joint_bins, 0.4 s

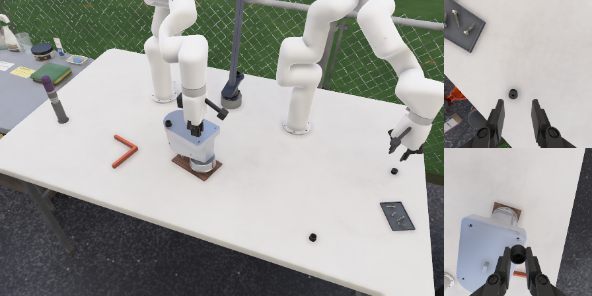R joints 79 23 -47 90 17 74 -60, 484 40 257, 0 1 -100, 100 0 0, 21. L joints -21 3 -51 134 11 48 -114, 215 723 121, 9 -8 -99, -57 -82 1, 40. Camera 1255 409 1010, -66 -24 -71, -34 94 0

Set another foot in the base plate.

128 128 128 128 128 128 128 0 123 161 135 128 147 103 126 113
